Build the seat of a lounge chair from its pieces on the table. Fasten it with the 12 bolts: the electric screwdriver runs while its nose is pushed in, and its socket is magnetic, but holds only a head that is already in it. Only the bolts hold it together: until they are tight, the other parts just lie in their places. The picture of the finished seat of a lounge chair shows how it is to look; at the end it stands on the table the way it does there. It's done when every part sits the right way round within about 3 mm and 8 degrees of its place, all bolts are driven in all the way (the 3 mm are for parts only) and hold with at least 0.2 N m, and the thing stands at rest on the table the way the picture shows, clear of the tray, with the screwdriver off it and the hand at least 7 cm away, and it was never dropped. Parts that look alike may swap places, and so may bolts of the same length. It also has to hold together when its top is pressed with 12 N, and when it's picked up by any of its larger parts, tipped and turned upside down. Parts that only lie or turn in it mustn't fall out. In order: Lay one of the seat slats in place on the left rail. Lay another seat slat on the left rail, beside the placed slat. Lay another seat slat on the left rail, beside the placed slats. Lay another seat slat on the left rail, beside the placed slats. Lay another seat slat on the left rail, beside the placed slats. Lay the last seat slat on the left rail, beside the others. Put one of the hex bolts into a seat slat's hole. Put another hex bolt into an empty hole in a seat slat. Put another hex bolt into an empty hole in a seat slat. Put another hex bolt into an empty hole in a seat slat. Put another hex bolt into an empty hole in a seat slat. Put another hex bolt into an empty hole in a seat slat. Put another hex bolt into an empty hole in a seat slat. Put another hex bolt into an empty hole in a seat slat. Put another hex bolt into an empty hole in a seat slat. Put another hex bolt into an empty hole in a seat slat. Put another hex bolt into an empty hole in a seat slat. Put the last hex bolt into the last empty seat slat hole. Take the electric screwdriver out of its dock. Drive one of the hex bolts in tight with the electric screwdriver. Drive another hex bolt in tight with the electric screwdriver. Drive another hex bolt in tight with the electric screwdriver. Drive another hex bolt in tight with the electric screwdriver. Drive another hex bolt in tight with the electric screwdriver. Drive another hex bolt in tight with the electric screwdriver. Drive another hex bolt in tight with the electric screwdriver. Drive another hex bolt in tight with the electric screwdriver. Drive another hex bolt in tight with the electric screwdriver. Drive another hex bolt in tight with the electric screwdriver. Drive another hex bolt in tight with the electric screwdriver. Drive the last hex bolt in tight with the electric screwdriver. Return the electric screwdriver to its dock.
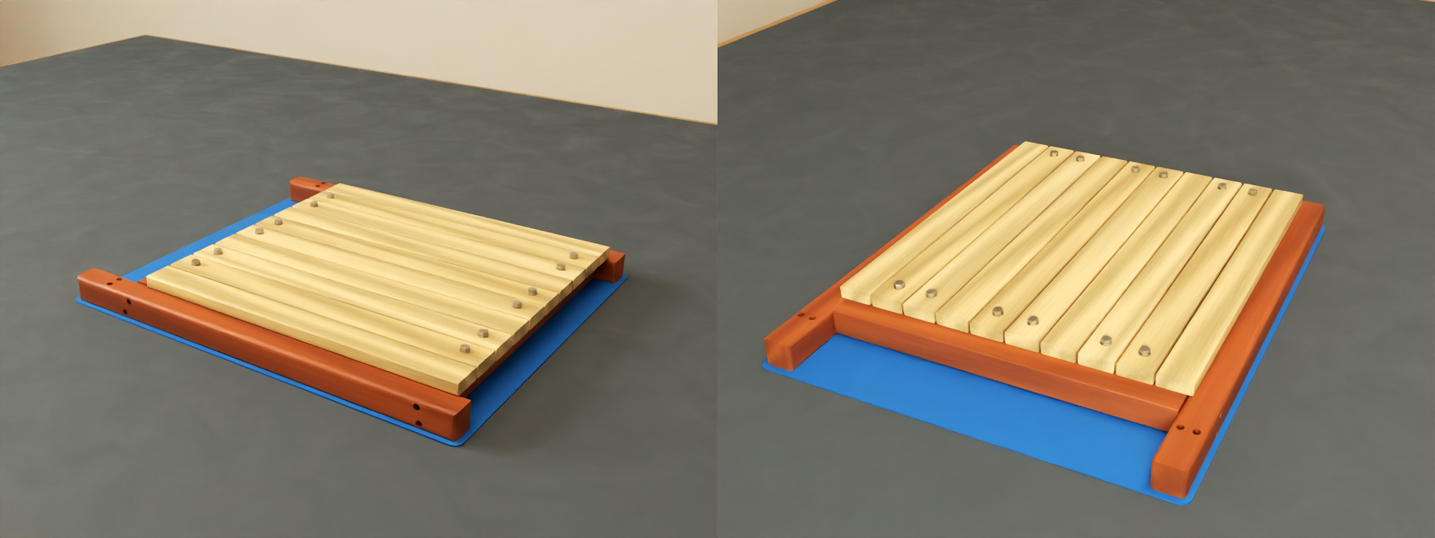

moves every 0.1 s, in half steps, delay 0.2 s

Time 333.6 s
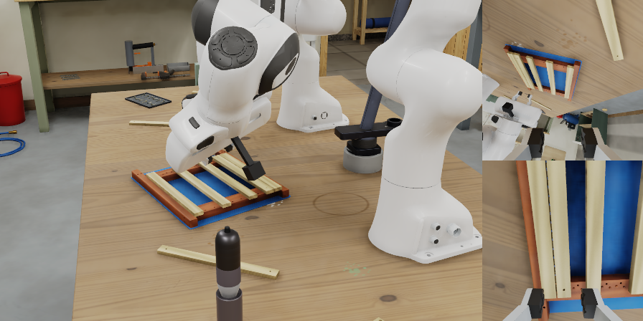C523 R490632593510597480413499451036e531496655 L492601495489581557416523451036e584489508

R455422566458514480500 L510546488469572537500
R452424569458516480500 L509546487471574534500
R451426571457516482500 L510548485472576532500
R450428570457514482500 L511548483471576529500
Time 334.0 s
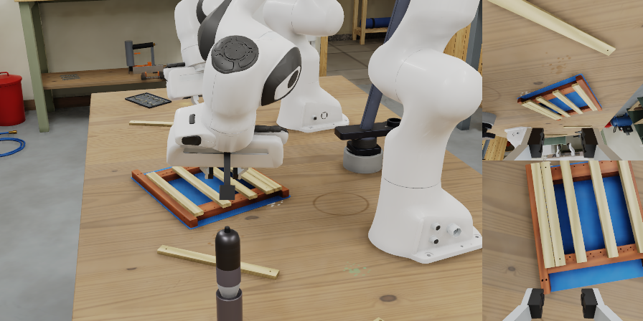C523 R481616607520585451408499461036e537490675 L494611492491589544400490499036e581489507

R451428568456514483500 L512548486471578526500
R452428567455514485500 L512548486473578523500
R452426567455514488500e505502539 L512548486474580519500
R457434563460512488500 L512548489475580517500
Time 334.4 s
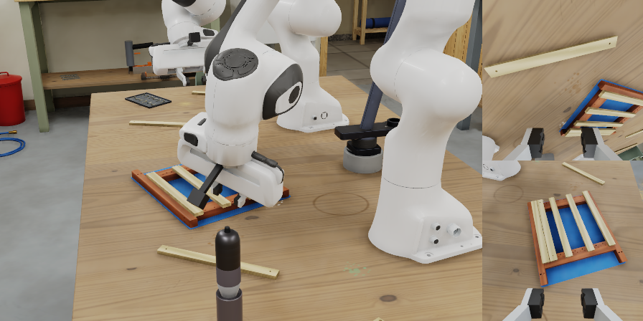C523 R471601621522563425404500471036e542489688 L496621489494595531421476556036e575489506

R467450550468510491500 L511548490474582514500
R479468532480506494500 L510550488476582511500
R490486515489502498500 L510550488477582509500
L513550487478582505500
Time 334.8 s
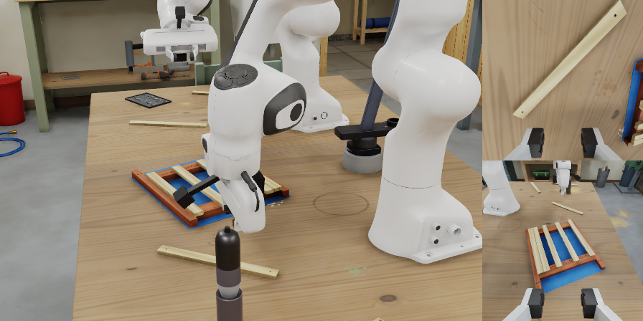C523 R463588632519540410402500479036e543490695 L498631486497599516470484594036e567491504

L512548489477580502500
R500498500 L507544493483566501500
L504534498490536501500
L500524500497510501500
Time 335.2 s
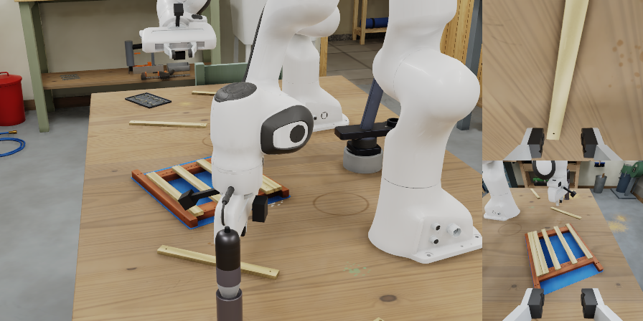C523 R463588633519538409402500479036e542490695 L500641484499600502529498596036e556494501

hold
hold
L500498500
hold
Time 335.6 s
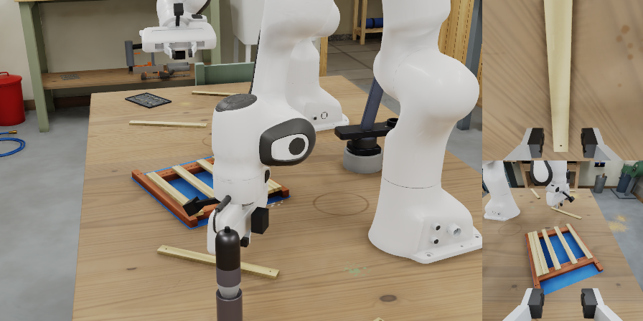C523 R463587633519538409402500479036e542490695 L500645484499600500538501592036e550497500

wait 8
L498502499
L497506498
L498514496
L499524497
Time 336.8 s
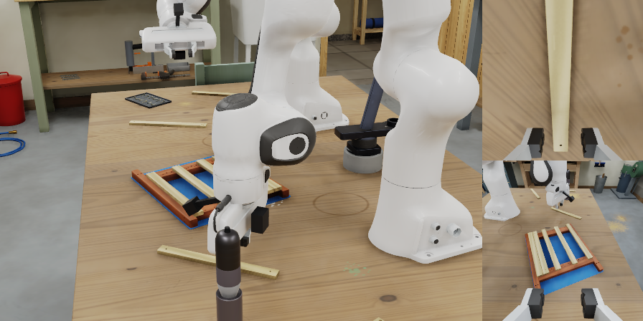C523 R463587633519538409402500479036e542490695 L500645484499600500538501593036e550497500

L500532500
L500530500
L500522500
L498512499
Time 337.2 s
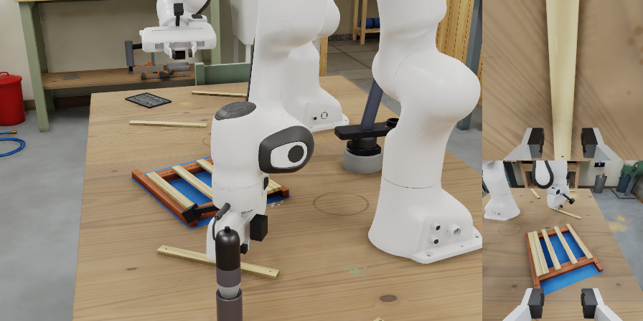C523 R463587633519538409402500479036e542490695 L500649483499600500538500593036e544500498

L500506500
L500502500
hold
hold
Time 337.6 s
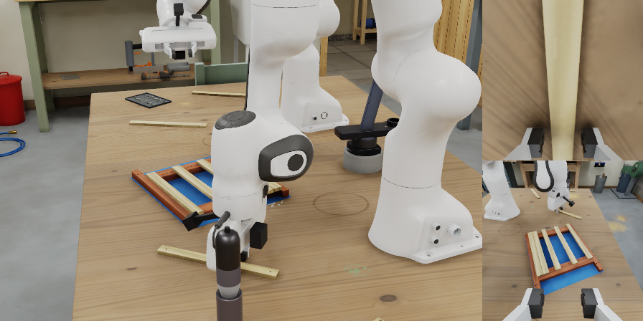C523 R463587633519538409402500479036e542490695 L499652483499600500538501593036e541502497

hold
L500500500500500500464
hold
hold
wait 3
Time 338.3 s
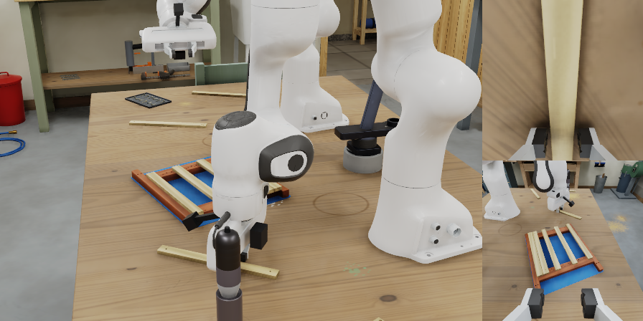C523 R463587633519538409402500479036e542490695 L500653483499600500538501593022e541502497

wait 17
L500494500
L500484500
L499466504503496499500
L499452516507492497500
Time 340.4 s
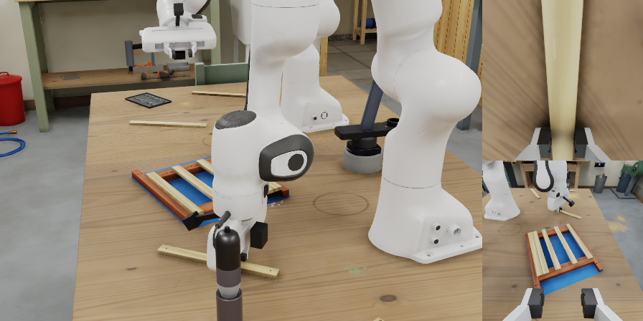C523 R463587633519538409402500479036e542490695 L500652483499600500538500593021e541502497

L494438539512486496500
L491432566516482494500
L490434584519482493500
L493440595520482494500
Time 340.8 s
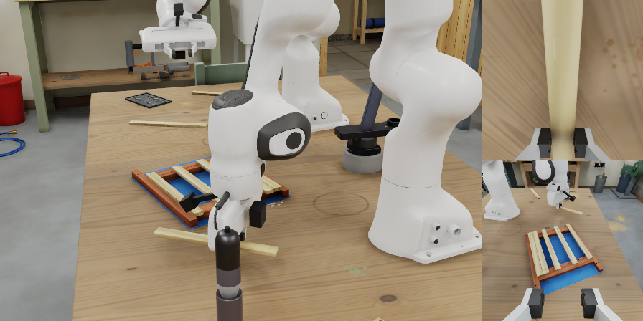C523 R463587633519538409402500479036e542490695 L499641489501600506530495595021e552496500

L491448602520480494500
L489452605520480494500
L489456605521480497500
L489456605523480498500
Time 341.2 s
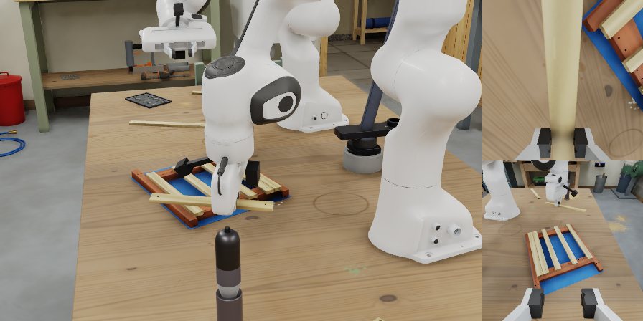C523 R463587633519538409402500479036e542490695 L497630508503598519516481597021e566491508

L489456605522480500500
L486456606522480500500
L486454606522480500500
L489456605522480500500
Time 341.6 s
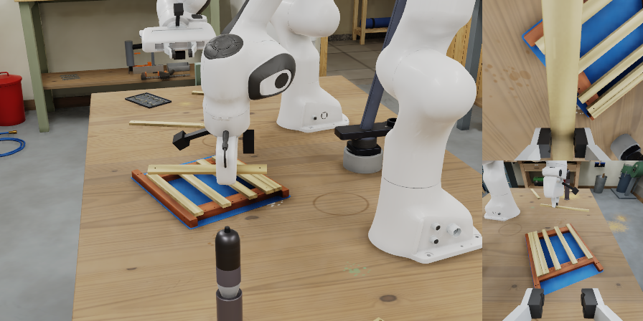C523 R463587633519538409402500479036e542490695 L495621529499594533501467594021e574490513

L492456604521482501500
L492458600519482503500
L493466581517484504500
L493478558512490503500
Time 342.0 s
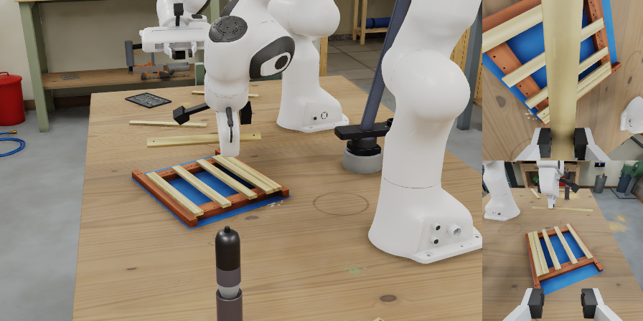C523 R463587633519538409402500479036e542490695 L492612550493589545488454588021e580489516

L495488533506494502500
L498496513503498499500
hold
hold
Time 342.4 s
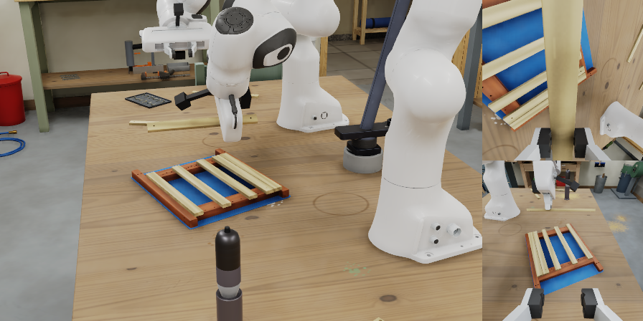C523 R463587633519538409402500479036e542490695 L491608561488586550483448584021e582489517

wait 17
L499502502497512508500
L498506506493526514500
L498514511486546525500
L497518515483562534500
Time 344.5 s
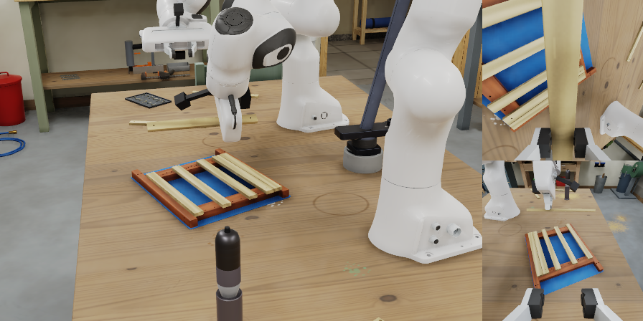C523 R463587633519538409402500479036e542490695 L491608561489585551486448584021e581489517

L498522518482572538500
L500522519480576537500
L501522517482578536500
L501520517482580536500
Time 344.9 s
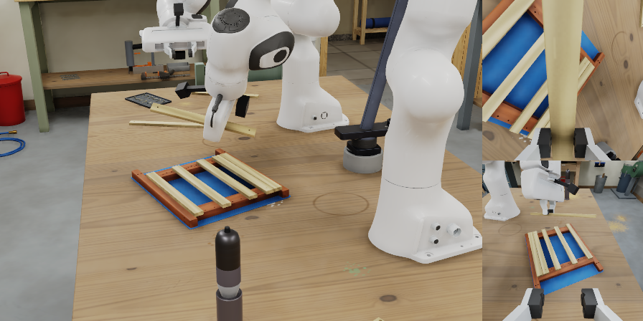C523 R463587633519538409402500479036e542490695 L491611564490589545534460585021e577490518

L501522517483580534500
L500522519482582531500
L499522516483582530500
L499520516483582530500
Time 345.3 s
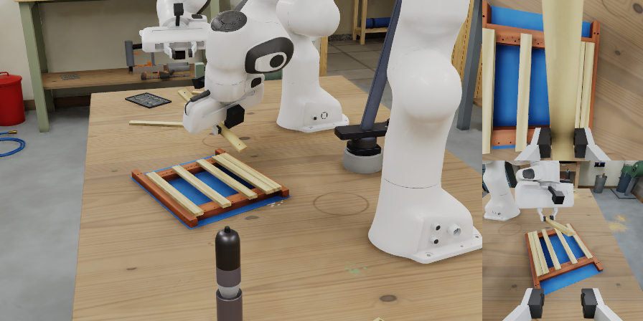C523 R463587633519538409402500479036e542490695 L490616568491592538583486553021e571491519

L499520516483582527500
L499520516484584525500
L499524516485584523500
L498524518486584522500
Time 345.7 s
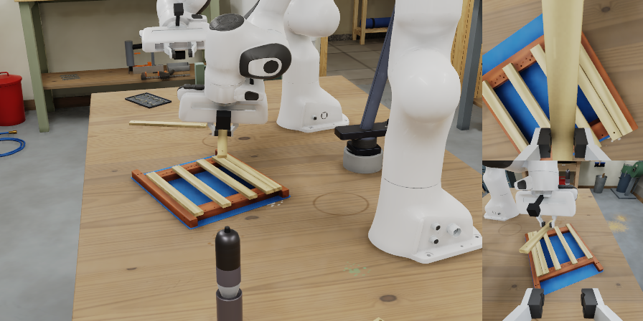C523 R463587633519538409402500479036e542490695 L490620571493595530599509495021e565492521

L498524518485584519500
L497522515485586516500
L499522516486586515500
L501522517487586513500
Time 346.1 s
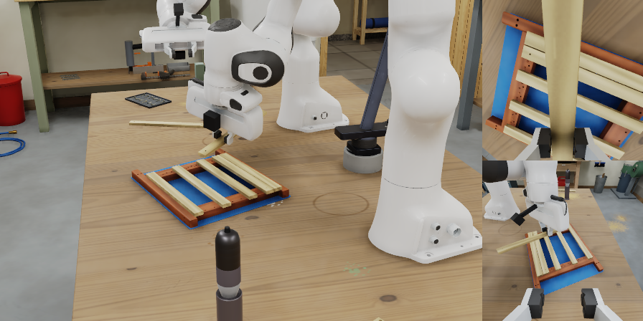C523 R463587633519538409402500479036e542490695 L490625575495597523575519436021e558494522

L501522517488586511500
L500522514488586511500
L498524513487586508500
L499524516488588507500
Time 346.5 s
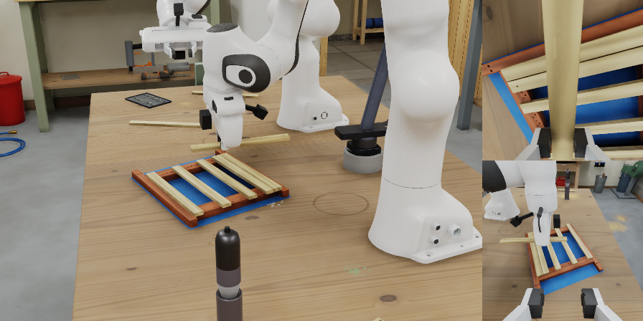C523 R463587633519538409402500479036e542490695 L490630579498599514519514403021e552497523

L499524516489586502500
L498522513490586501500
L499524509490582501500
L502528508491574499500
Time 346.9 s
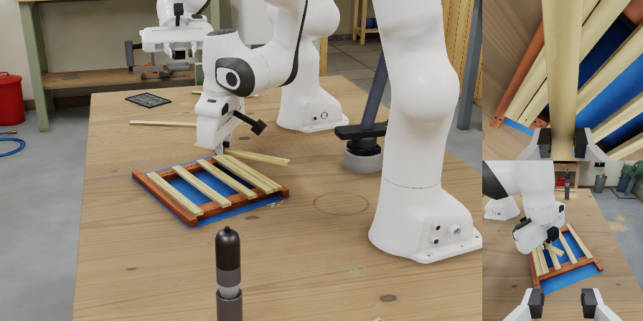C523 R463587633519538409402500479036e542490695 L490635582499600506455505411021e545500524

L501528506494548498500
L501524503
L500514500
hold
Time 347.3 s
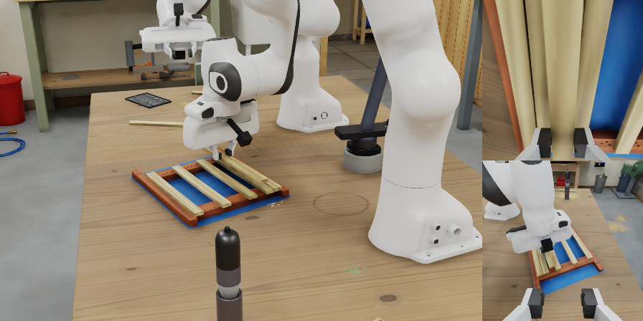C523 R463587633519538409402500479036e542490695 L490640584501600499417501445021e538505524

hold
hold
hold
L500500500500502500500
hold
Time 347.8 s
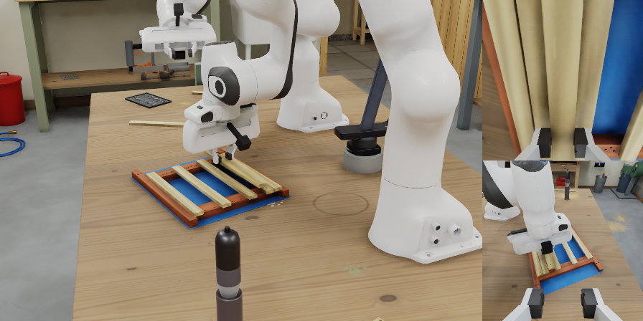C523 R463587633519538409402500479036e542490695 L490642584501600499416501445021e537506525

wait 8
L499502502
L499508502
L500514500
L498518499
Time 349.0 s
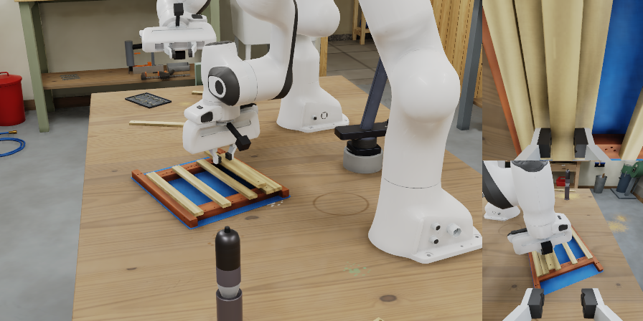C523 R463587633519538409402500479036e542490695 L490642584501600500416501446021e537506525

L498516499
L500510500
L502504501
hold
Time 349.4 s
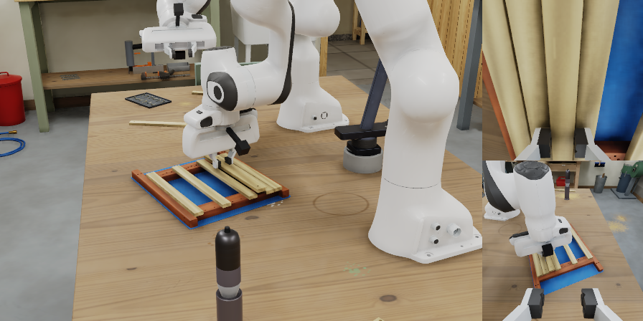C523 R463587633519538409402500479036e542490695 L490645584501600499416501446021e535508526

hold
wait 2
Le488504485
hold
L498500499500500500500
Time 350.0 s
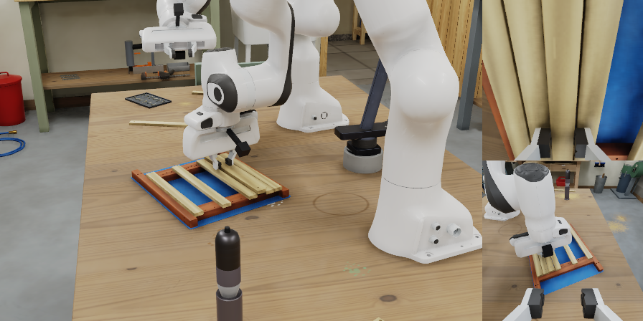C523 R463587633519538409402500479036e542490695 L490646584501600500416501446021e534508526

L499500502
hold
hold
hold
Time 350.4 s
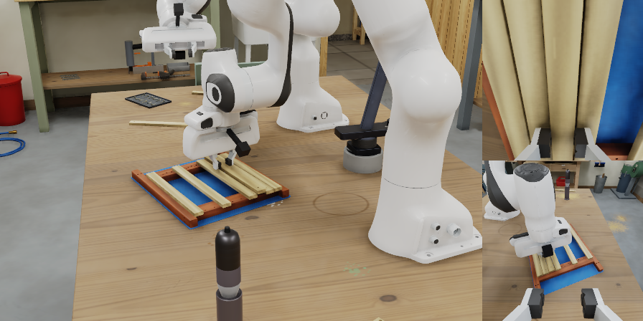C523 R463587633519538409402500479036e542490695 L490646584501600499416501446021e533509524

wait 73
Le493504488
hold
hold
L500500500
hold
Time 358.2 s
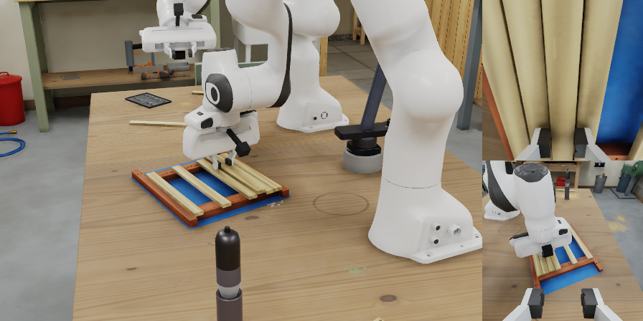C523 R463587633519538409402500479036e542490695 L490646584501600499416500446021e532509523

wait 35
L500500500500500500514
L500500500500500500504
hold
hold
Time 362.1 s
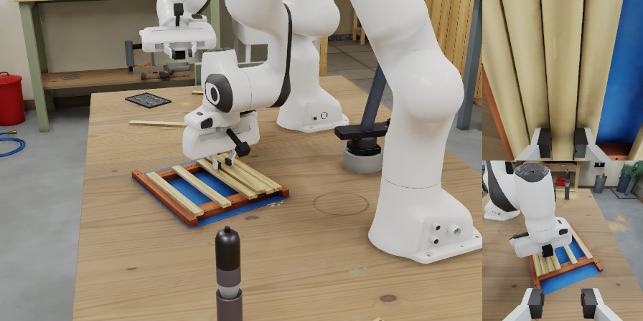C523 R463587633519538409402500479036e542490695 L490646584501600499416501446026e532509523

hold
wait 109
R499502502
R495510508503496502500 L500494500
R487520520509490508500 L500488500500498500511
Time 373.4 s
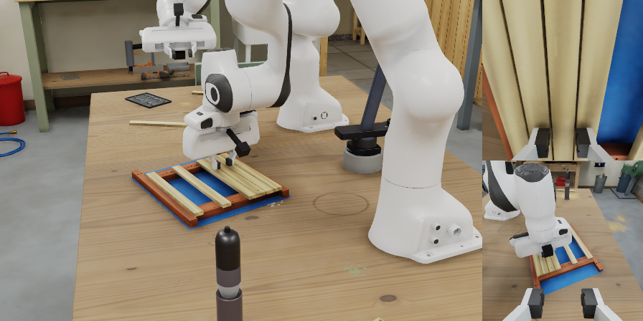C523 R463587633519538409402500479036e542490695 L490646584501600499416501446025e532509523

R474534536517480518500 L495474497500472500500
R466550549524470525500 L493464493498438499500
R459560559527466527500 L489456488497416498500
R456562564529464529500 L489456483496410495500
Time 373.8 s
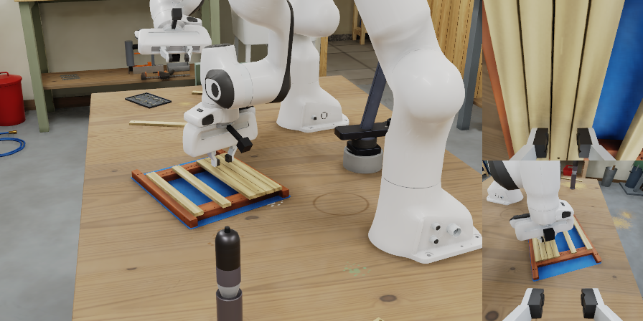C523 R459593639524547415405493469036e538490692 L489642583501600500424500435034e534507522

R454562563531464530500 L489456481495412490500
R453562560531464532500 L489460481497414483500
R452564562531466532500 L489462483497420479500
R453562565531466532500 L490464482500424474500
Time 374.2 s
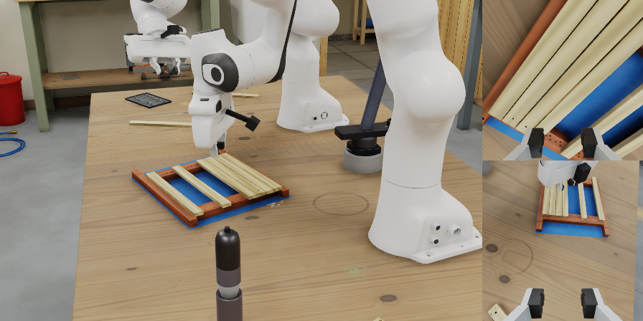C523 R450605651532569435419483443036e526491684 L487633580507600499479501402036e541502521

R454562568530466531500 L491466485506432473500
R452564567531464532500 L490470486509436472500
R450566563532464531500 L492472490512440470500
R451566557531466532500 L492472490517444470500
